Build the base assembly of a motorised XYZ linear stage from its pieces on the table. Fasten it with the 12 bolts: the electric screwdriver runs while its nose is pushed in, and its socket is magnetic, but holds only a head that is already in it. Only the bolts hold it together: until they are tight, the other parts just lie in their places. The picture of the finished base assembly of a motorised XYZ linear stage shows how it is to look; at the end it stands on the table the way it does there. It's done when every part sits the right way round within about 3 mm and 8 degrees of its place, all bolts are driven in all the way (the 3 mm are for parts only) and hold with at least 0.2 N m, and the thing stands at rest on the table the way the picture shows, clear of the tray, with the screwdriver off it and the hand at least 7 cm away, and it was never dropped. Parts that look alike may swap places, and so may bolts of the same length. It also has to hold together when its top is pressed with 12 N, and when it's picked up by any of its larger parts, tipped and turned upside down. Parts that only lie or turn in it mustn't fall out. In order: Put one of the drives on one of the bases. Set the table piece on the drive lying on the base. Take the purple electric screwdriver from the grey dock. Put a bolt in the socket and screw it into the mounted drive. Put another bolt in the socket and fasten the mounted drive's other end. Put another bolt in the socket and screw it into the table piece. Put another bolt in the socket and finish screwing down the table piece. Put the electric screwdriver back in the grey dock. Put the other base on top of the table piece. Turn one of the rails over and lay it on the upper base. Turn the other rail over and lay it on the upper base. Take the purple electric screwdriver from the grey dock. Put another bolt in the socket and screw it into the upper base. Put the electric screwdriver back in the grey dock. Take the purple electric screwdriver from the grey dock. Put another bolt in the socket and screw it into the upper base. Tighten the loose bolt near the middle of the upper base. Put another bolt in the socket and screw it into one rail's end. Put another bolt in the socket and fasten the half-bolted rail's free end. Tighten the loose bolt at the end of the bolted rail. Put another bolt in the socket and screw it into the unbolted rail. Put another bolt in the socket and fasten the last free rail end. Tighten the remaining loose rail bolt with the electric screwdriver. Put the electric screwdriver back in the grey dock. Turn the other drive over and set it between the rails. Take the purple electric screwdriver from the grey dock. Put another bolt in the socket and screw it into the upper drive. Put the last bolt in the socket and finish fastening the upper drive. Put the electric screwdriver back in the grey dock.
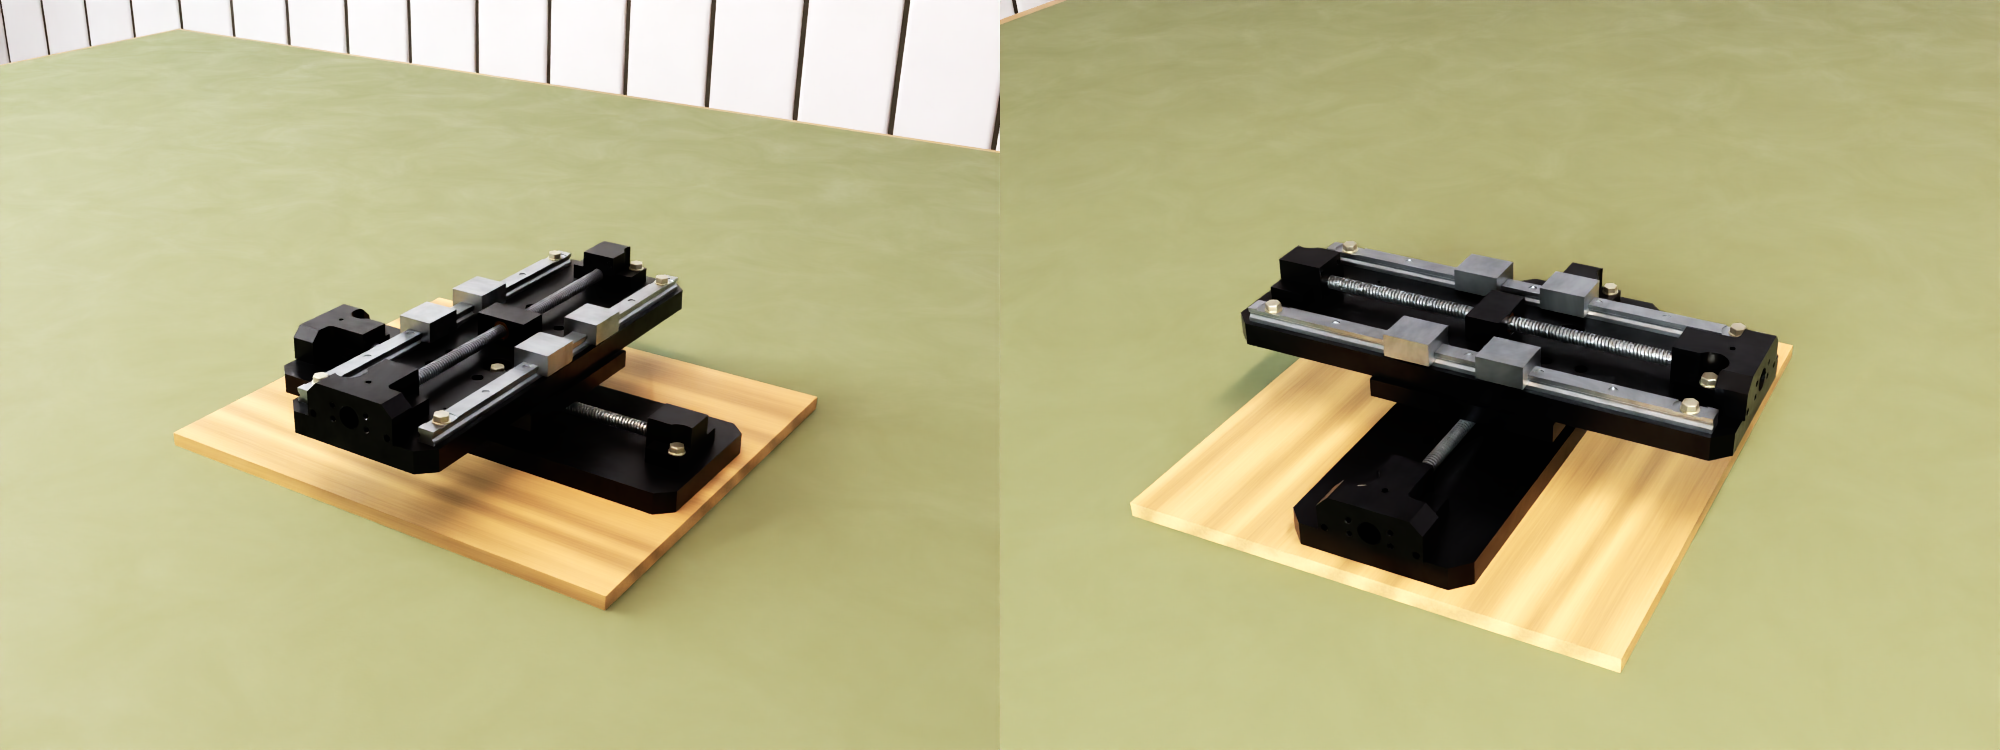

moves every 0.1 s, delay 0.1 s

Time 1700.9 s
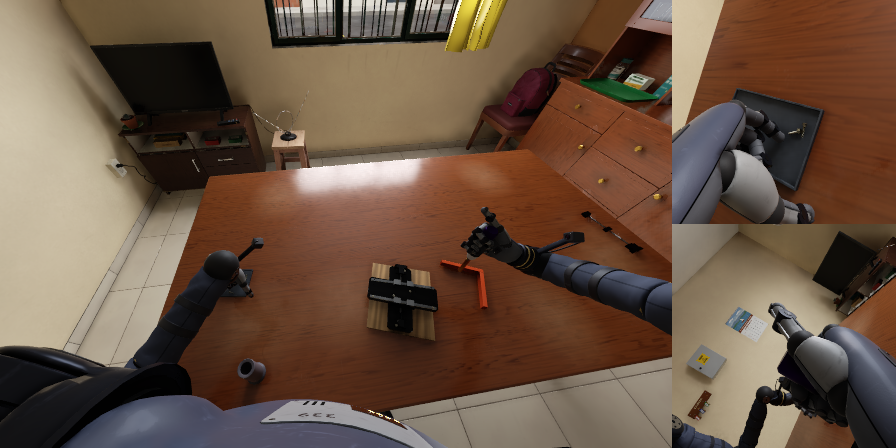C550 R577605325414473457458490590000t567596578i521533576m505529565r489527559l473535569e625571265 L424666325517597486576477439049t515498624i515411626m506457574r490460566l479461559e403623242 E509550

L497503505i501494499
Li501493499
hold
Li500493499
Li500493499
Li500493499e544520490
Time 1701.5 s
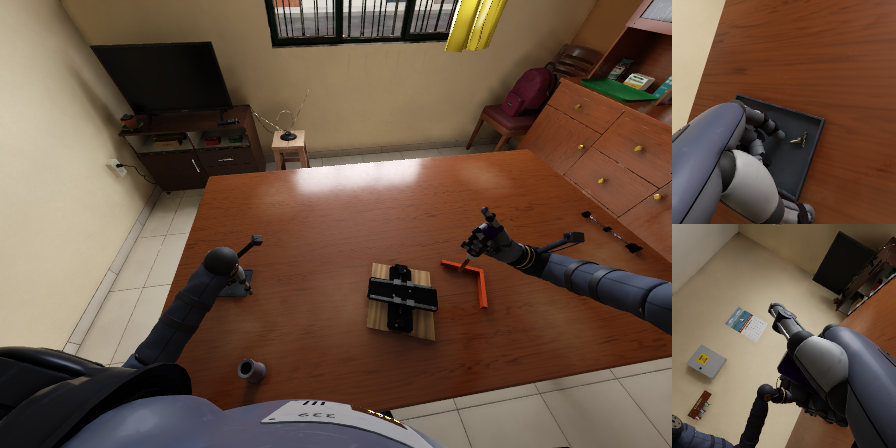C550 R577605325414473457458491590000t567596578i521533576m505529565r489527559l473535569e625571265 L423666327517597486576478439050t515498624i515410625m506457574r490460566l479461559e403623244 E509550

Li500492499
L502497498
L500491500t500503500i500496500
L499484500i500500501
L499481499500500499500t500503500i500503501
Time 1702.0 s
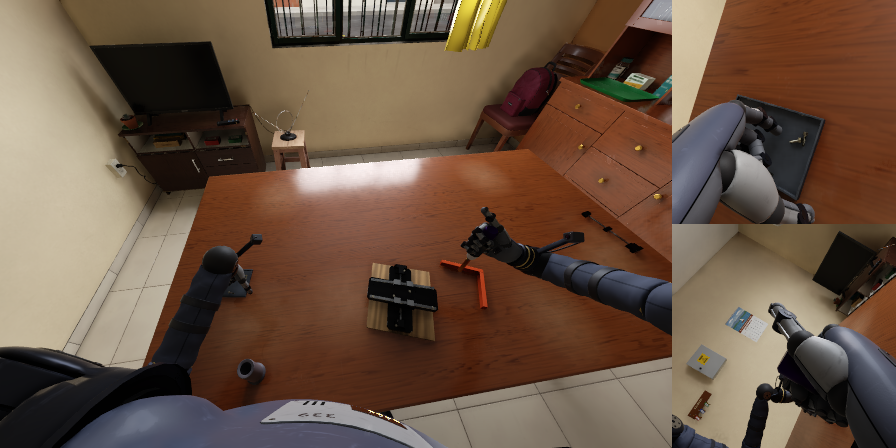C550 R576605325414473457458491590000t567596578i521533576m505529565r489527559l473535569e625571265 L423665327518597485576477439054t515498624i515402624m506457574r490460566l479461559e414628242 E509550

L500485499i500504501
L500490500
hold
hold
L499500500
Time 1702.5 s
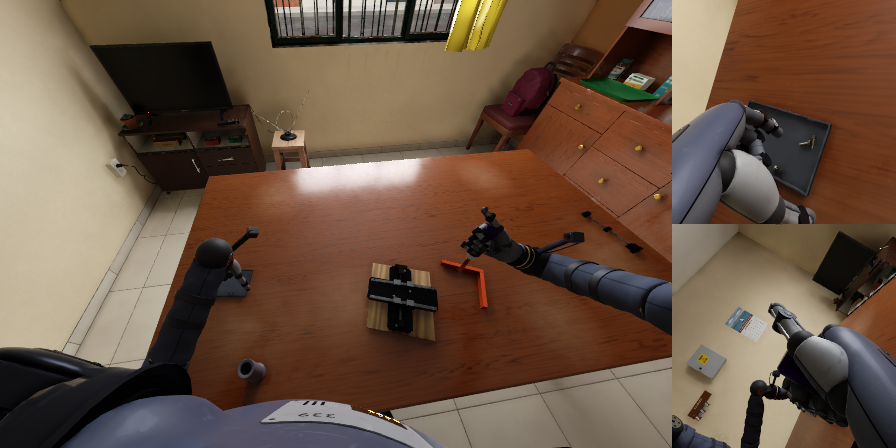C550 R577605325414473457458491590000t567596578i521533576m505529565r489527559l473535569e625571265 L423657327518597485575476439056t515502624i515405625m506457574r490460566l479461559e413628243 E509550

hold
L500499500
hold
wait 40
L497498496t500498500i500501500
L489495489500501500500t500488501i500511501m500500499r500500499l500500499
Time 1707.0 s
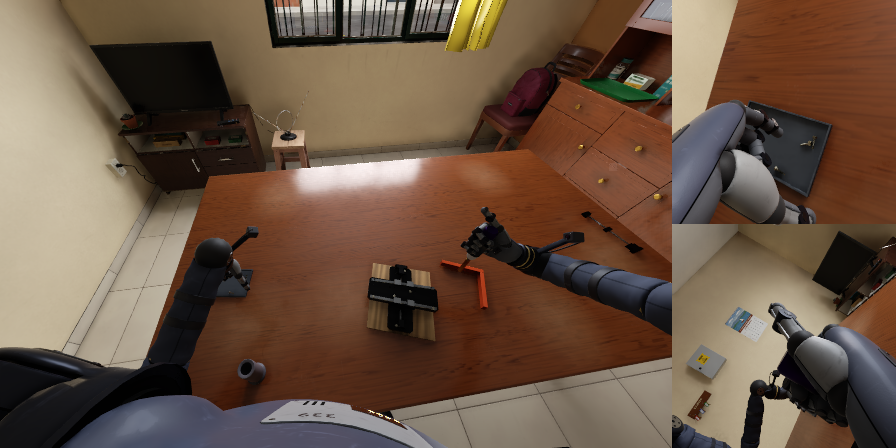C550 R577605325414473457458491590000t567596578i521533576m505529565r489527559l473535569e625571265 L423657327518597485575476439056t515502624i515405625m506457574r490460566l479461559e413628243 E509550

L481494481500502500500t501475500i501524500m500500497r500500497l501500497
L476497476500503499500t502467497i502532497
L475503475500503499500t500507499i500492499m500500501r500500502l500500502
L478507478500502500500i499481500r500500502l500500502
L483508483500502500500r500500502e490490477
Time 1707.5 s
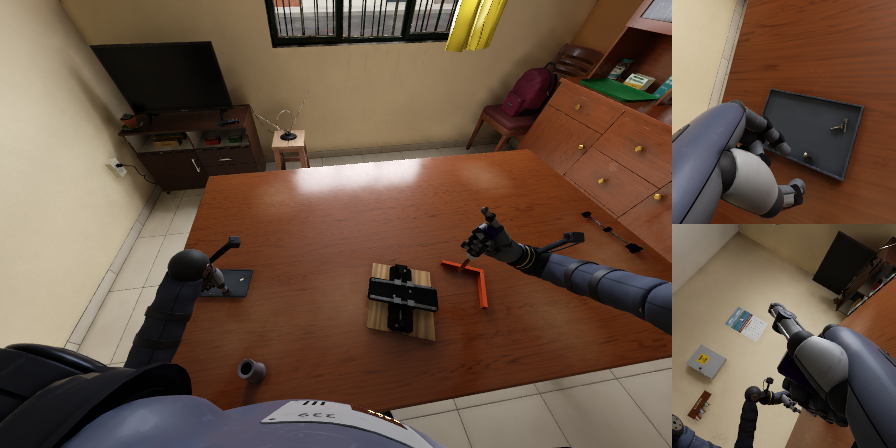C550 R577605325414473457458491590000t567596578i521533576m505529565r489527559l473535569e625571265 L413656317519597485573476436018t516476624i516430625m506457572r490460564l479461557e408624232 E509550

L488507489l500500501
L493505494
L497502497
hold
hold
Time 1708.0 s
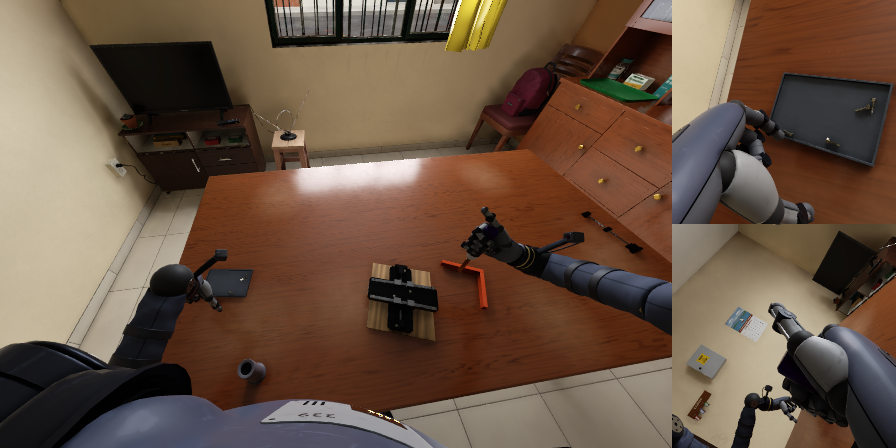C550 R577605325414473457458491590000t567596578i521533576m505529565r489527559l473535569e625571265 L408659312518597484572476435050t515498624i515409626m506456574r490460566l478461560e405621224 E509550

L500500500
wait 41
L500503500
L499511500
L499517500
L500513502
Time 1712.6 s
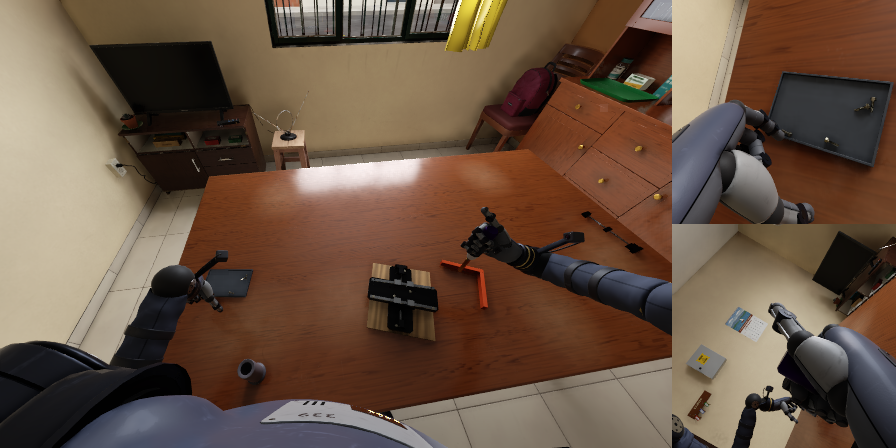C550 R577605325414473457458491590000t567596578i521533576m505529565r489527559l473535569e625571265 L408661312518597484572476435050t515498624i515409626m506456574r490460566l478461560e406621224 E509550

L501506504
L501501506
L501500507
L500499507
L500497506
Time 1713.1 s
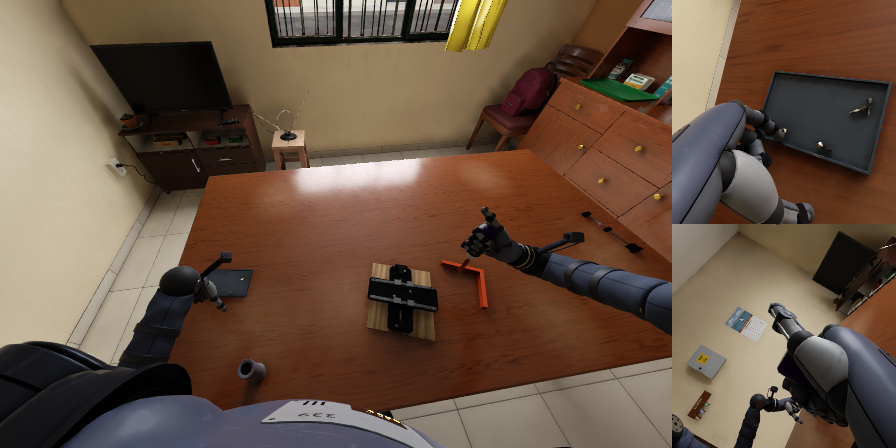C550 R577605325414473457458491590000t567596578i521533576m505529565r489527559l473535569e625571265 L408665314518597484572476435050t515498624i515409626m506456574r490460566l478461560e407623226 E509550

L500492504
L500486501t500504500i500496500
L499483501
L499484501
L499486501
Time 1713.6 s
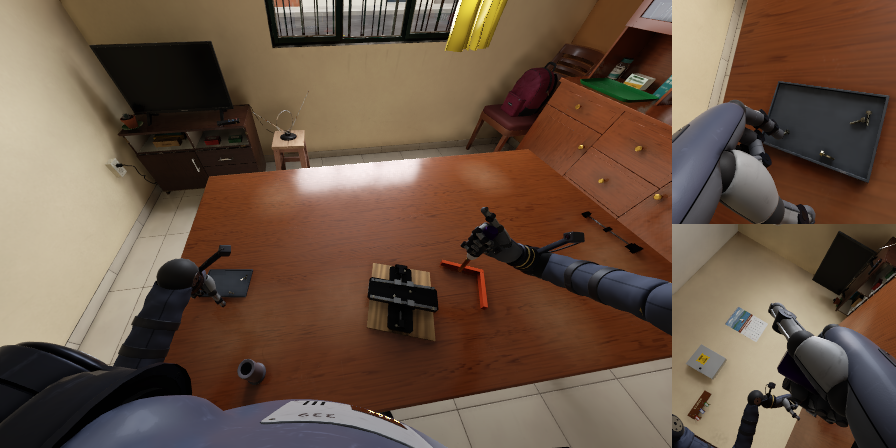C550 R577605325414473457458491590000t567596578i521533576m505529565r489527559l473535569e625571265 L408659316518597484572476435054t515500624i515406626m506456574r490460566l478461560e406623229 E509550

L499489500
L499494500
hold
hold
hold
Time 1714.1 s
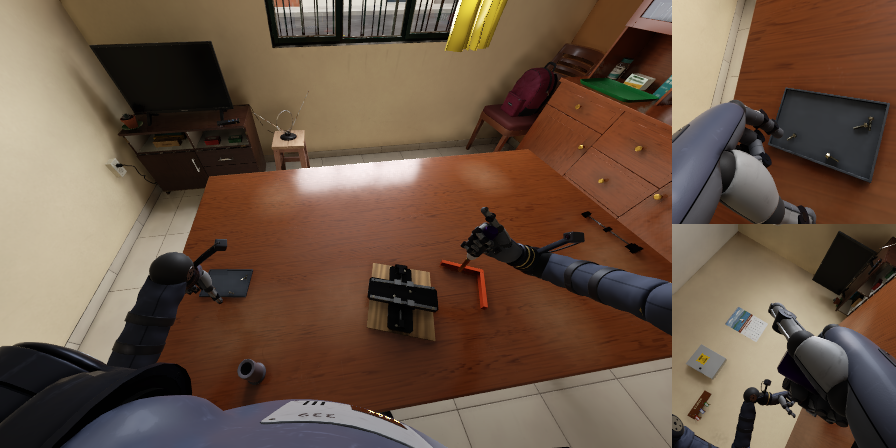C550 R577605325414473457458491590000t567596578i521533576m505529565r489527559l473535569e625571265 L408655317518597484572476435056t515501624i515405626m506456574r490460566l478461560e405622230 E509550

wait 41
Lt500497500i500501500
L496504500504494502500t500493498i500508495
L489511501509486504500t500489492i500511489
L485515502512481505500t501486483i501513483
L484516503513480506500i501510487e522506485
L486515503513481506500t500490490i501510493
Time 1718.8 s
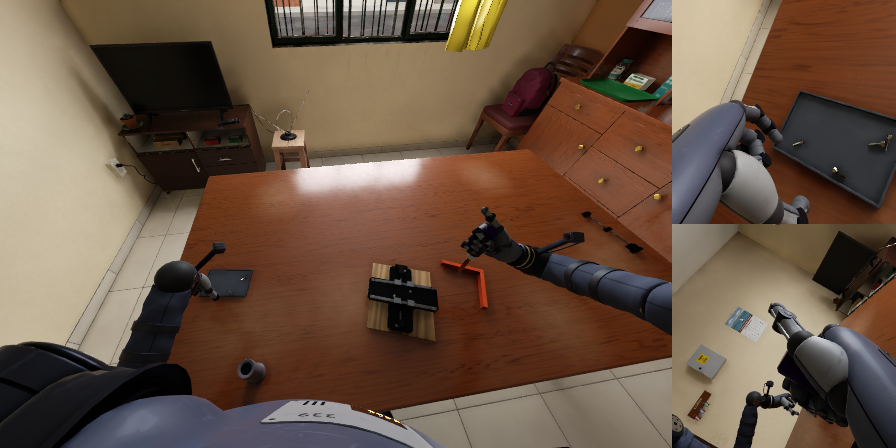C550 R577605325414473457458491590000t567596578i521533576m505529565r489527559l473535569e625571265 L404659318515599498583486446036t516489616i516419615m506456574r490460566l478461560e410624226 E509550

L488513502511484505500t500490496i501510498
L491509501508488504500t501490499i501512500
L494506500506492503500t501491500i501512500
L497503500503495501500t501494500i501505500
L499501500501498500500t501496500i501505500
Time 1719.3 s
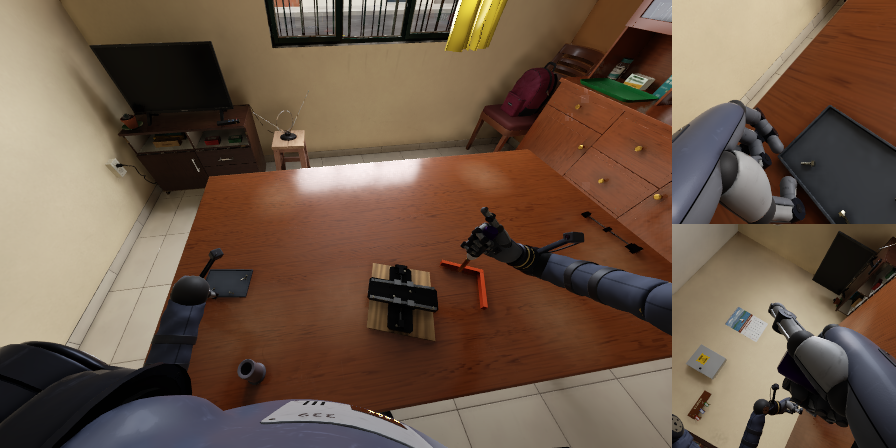C550 R577605325414473457458491590000t567596578i521533576m505529565r489527559l473535569e625571265 L398665320505598518595501468013t517474607i517436608m506456574r490460566l478461560e420627222 E509550

Lt500494500
Lt500502499i501505498l501500499
Lt501494496i502510495m500500498r500499498l501499498
Lt502488493i503515491m500500497r500500497l501500497
Lt501488494i502511494m500500497r500500497l501500497
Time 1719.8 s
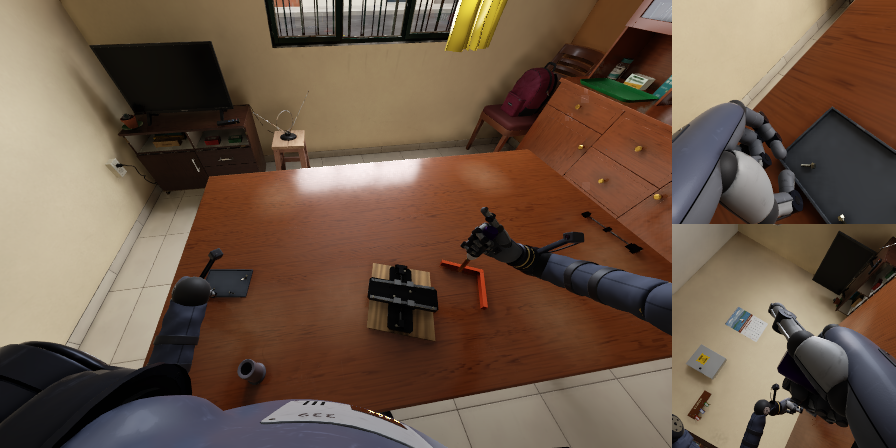C550 R577605325414473457458491590000t567596578i521533576m505529565r489527559l473535569e625571265 L397665320505598519595501470005t517469606i519442607m506457574r490460566l479461559e421627222 E509550

Lt500493498i500503499m500500497r500500497l501500497
Lt499504504i498491505m500500502r500500502l500500502
Lr500500502l500500502
hold
Lm500500502r500500502l500500502
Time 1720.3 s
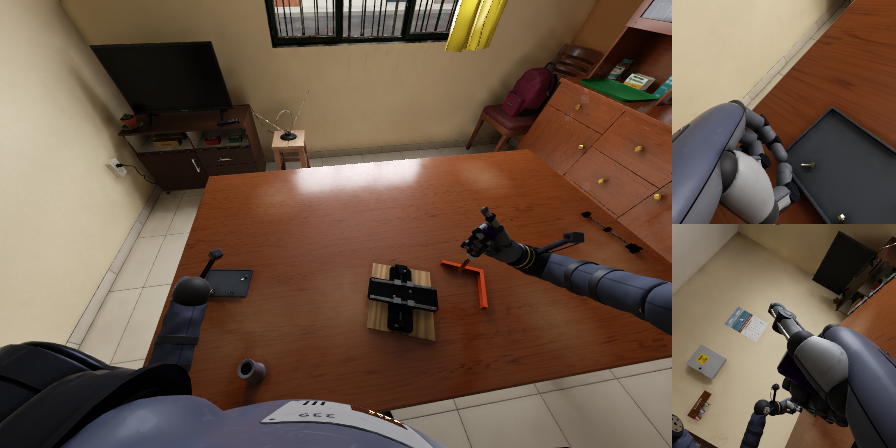C550 R577605325414473457458491590000t567596578i521533576m505529565r489527559l473535569e625571265 L397665320505598519595501470000t518462604i519446606m506457572r490460563l479461557e421627222 E509550

Li500499500
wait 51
L500500500
L500504503500505499500
L501510506499511496500
L501514507498513495500
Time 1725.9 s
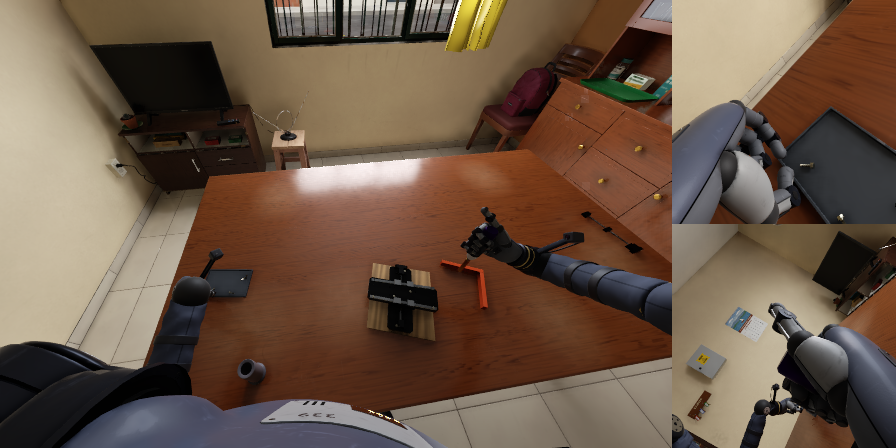C550 R577605325414473457458491590000t567596578i521533576m505529565r489527559l473535569e625571265 L397666320506598519594501467002t518466606i518441608m507457574r490460566l479461560e420627222 E509550

L500514507499512496500
L500512505499508497500
L500510501
L500506500
L500503499
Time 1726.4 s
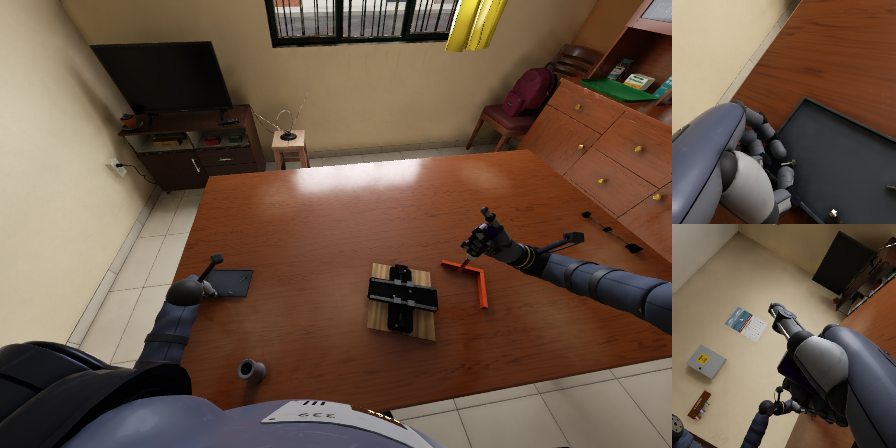C550 R577605325414473457458491590000t567596578i521533576m505529565r489527559l473535569e625571265 L398673323515598514587494452002t518466606i518441607m507457574r490460566l479461560e414625222 E509550

hold
hold
Li499498501
hold
Li499498502
Li499498502
hold
Li499497502
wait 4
L498503500i499496502
hold
hold
Lt500499499i500500501
L498504500t500496498i500502499m500500498r500499499l500500498
Lt501494497i501504498m500500497r500500497l501500497
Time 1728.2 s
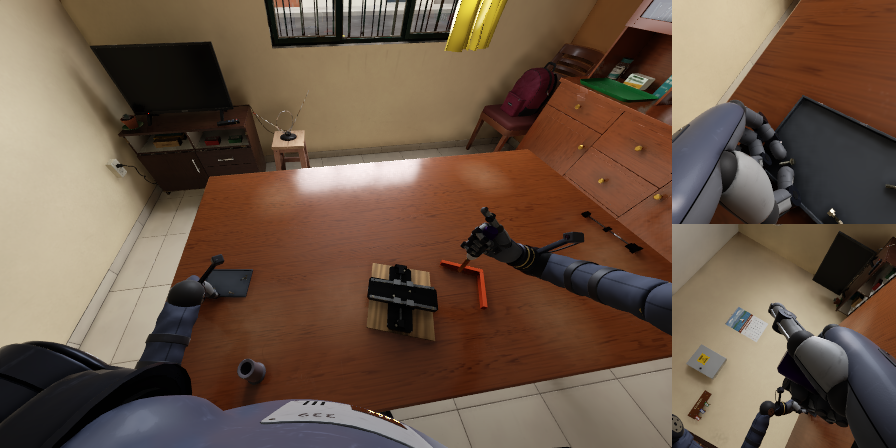C550 R577605325414473457458491590000t567596578i521533576m505529565r489527559l473535569e625571265 L398673323515598515587494452002t518466606i518442607m507457574r490460566l479461560e414625223 E509550

L499503499i501504499m500500497r500500497
Lt500496499m500500497r500500497l501499497
L501503499i500502500m500500497r500500497
Lt500497500i500502500m500500497r500500497l500500498
Li500503500m500500497r500500497l500500498
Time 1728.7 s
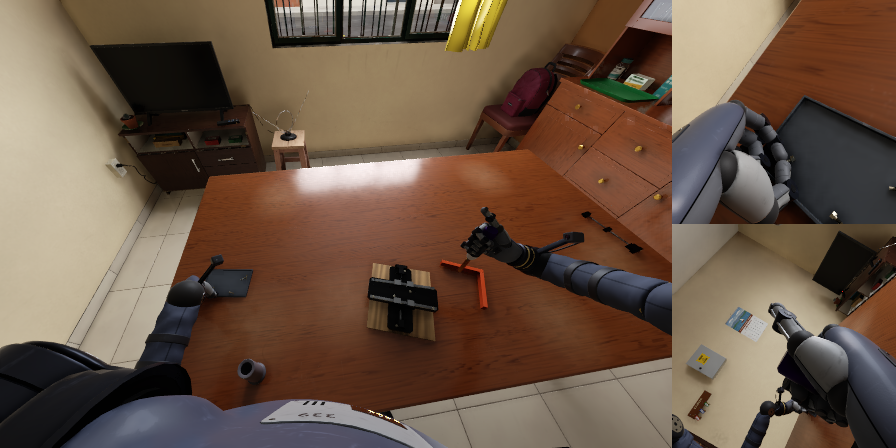C550 R577605325414473457458491590000t567596578i521533576m505529565r489527559l473535569e625571265 L398673323514598515588494452000t518460604i519446606m507457570r490460562l479460556e414625223 E509550

Lt500498500i500502500m500500497r500500497l500500498
Lt500499500m500500497l500499498
L500504499t500497499i500503499m500500497r500499498l500499498
Lm500499498
Li500504499m500499498l500499499
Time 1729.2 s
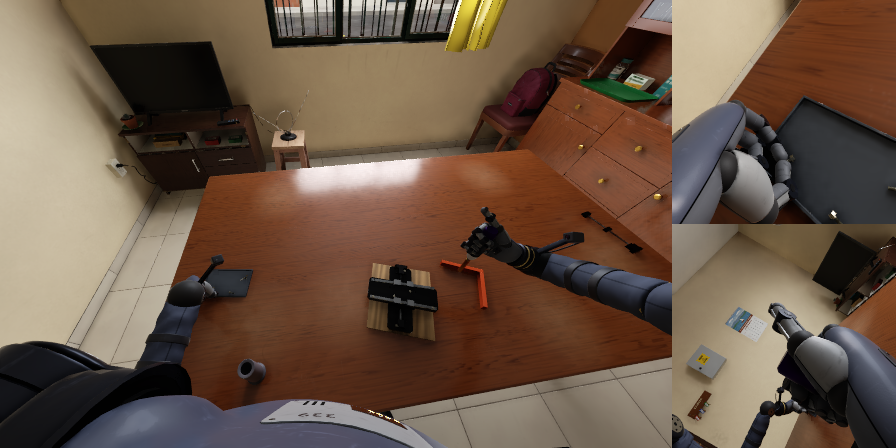C550 R577605325414473457458491590000t567596578i521533576m505529565r489527559l473535569e625571265 L398673323514598515587494452000t518460605i519446606m507456565r490460558l479459552e414625223 E509550

Lr499499499l500499499
Lm500499499
Lt500496498r499499499
L501504499r500498499
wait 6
Le561520508
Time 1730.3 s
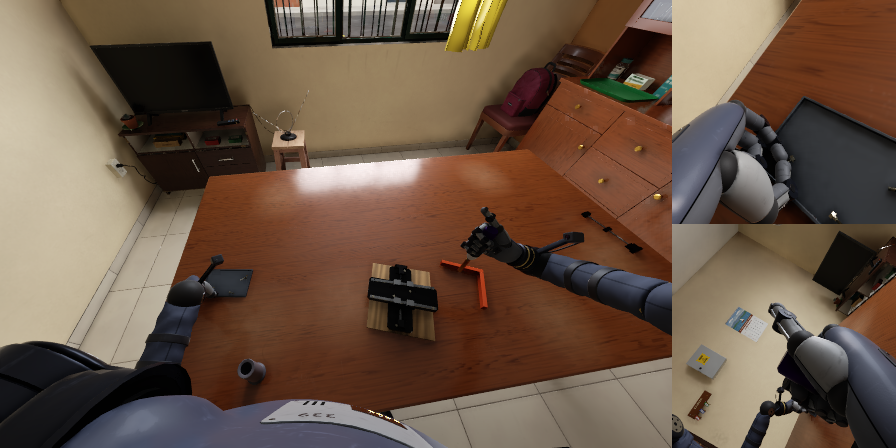C550 R577605325414473457458491590000t567596578i521533576m505529565r489527559l473535569e625571265 L398673323514598515587495452000t518460605i519446606m507455563r490457556l478458551e414625223 E509550

hold
L502501499
L500498499e492498498
L499493499t501495498i501504498e487496497
L499489499e487496497
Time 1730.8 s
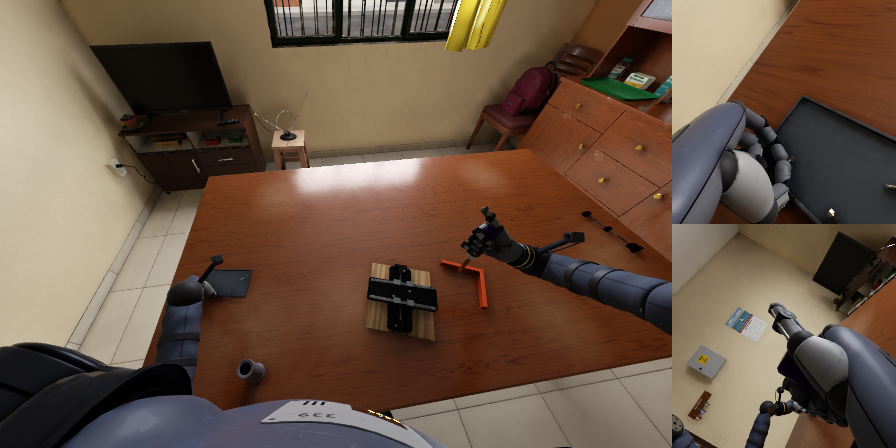C550 R576605325414473457458491590000t567596578i521533576m505529565r489527559l473535569e625571265 L398673323515598515587494452000t518460605i519447607m507455563r490457556l478458551e427630224 E509550

L500490499e488496498
L501494500
L500497500e493498499
hold
hold
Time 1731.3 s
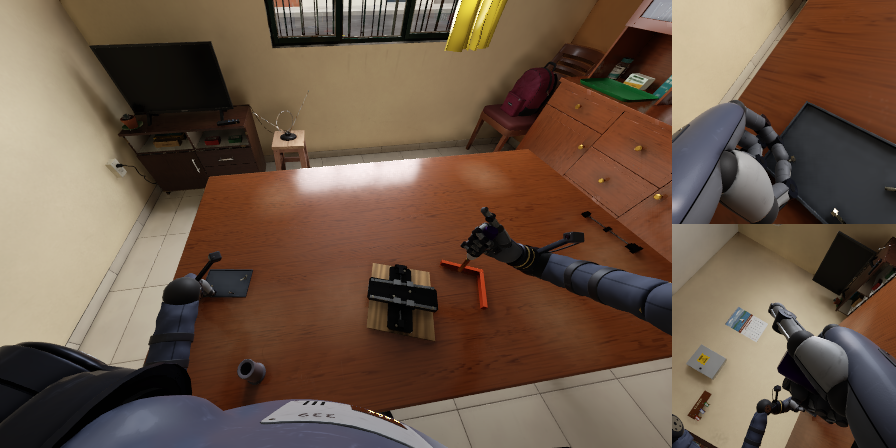C550 R577605325414473457458491590000t567596578i521533576m505529565r489527559l473535569e625571265 L398669323515598515588494452000t518459605i519447607m507455563r490457556l478458551e422628223 E509550

L500500500
hold
hold
hold
hold
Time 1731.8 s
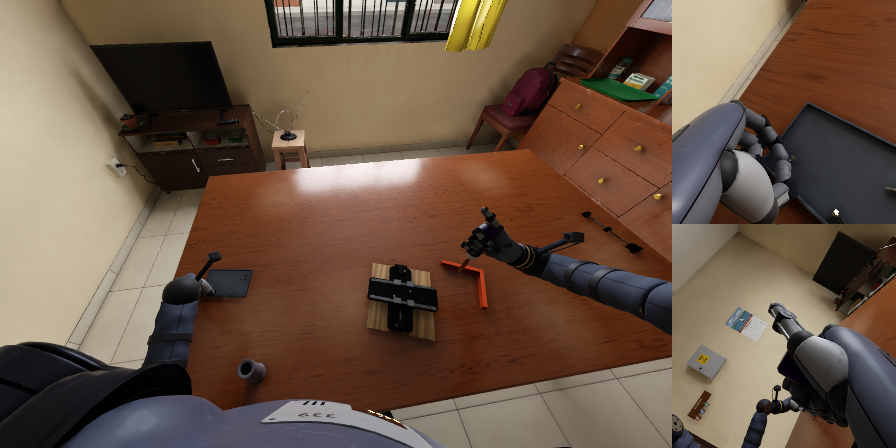C550 R577605325414473457458491590000t567596578i521533576m505529565r489527559l473535569e625571265 L398669323515598515588494452000t518459605i519447607m507455563r490457556l478458551e422628223 E509550

hold
hold
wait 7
R499500499 L500499500
R496500499 L500495500e493498499
R492499497500500501500 L502492500501501499500
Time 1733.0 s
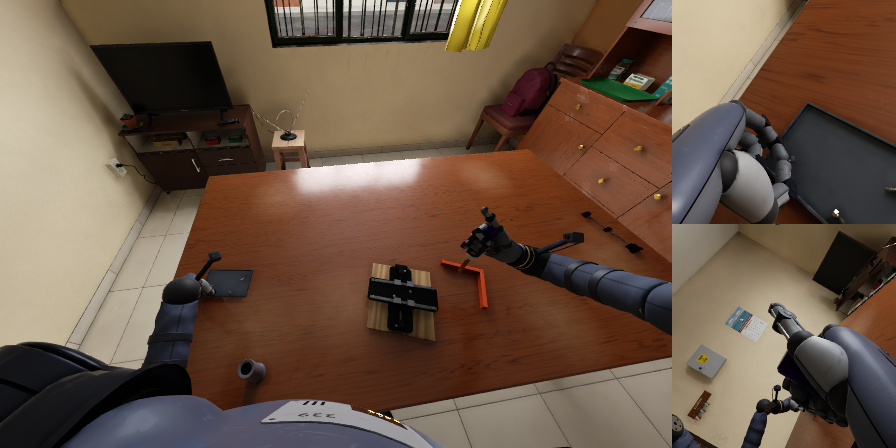C550 R576605324414473457458491590000t567596578i521533576m505529565r489527559l473535569e625571265 L398669323515598515588494452000t518459605i519446607m507455563r490457556l478458551e422628223 E509550

R486498495501500502500 L504491498501503499500
R480499494501499503500 L506491497502505498500e493495492
R477499492501499504500 L509491497503506496500
R475499492501499504500 L511491497504508495500
R474499492502500504500 L512490496504509495500
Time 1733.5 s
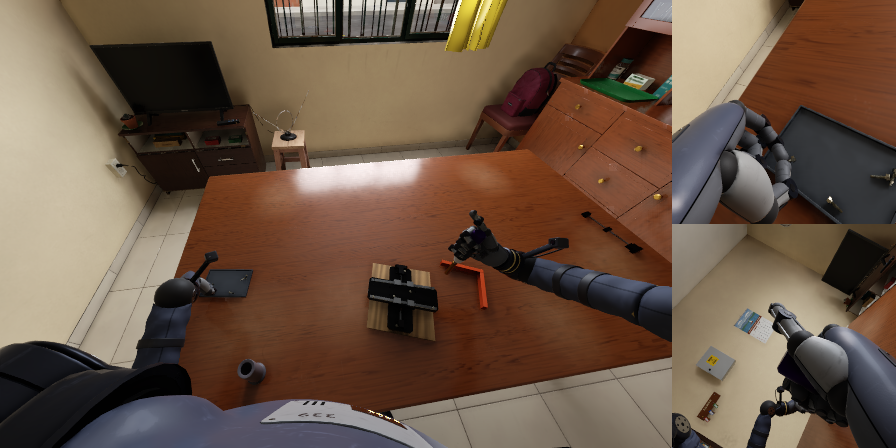C550 R567605321416469456458487590000t567596578i521533576m505529565r489527559l473535569e625572264 L402664322520596517583492445000t518459605i519447607m507455563r490457556l478458551e418626220 E509550

R473498493502500504500 L513488495504509495500
R474498493501499504500e497503505 L514489496504509495500
R475499494501499504500 L514490496504509495500
R475499494501500504500 L514491495503510494500
R475499493501500504500 L513492495503510494500
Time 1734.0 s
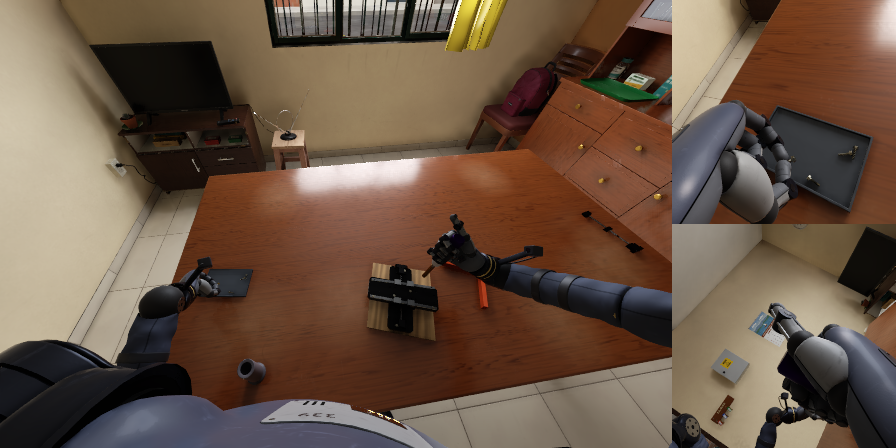C550 R554604318419463454458481589000t567596578i521533576m505529565r489527559l473535569e623574266 L410658320532593519572490431000t518459605i519447607m507455563r490457556l478458551e415622214 E509550

R475498492501500504500 L513494495503509494500
R475498492501499504500 L514495496503509494500
R474499492501499504500 L513496496503509494500
R474499493502499504500 L513497496503510494500e486488493
R474499493501500504500 L513497496503510494500
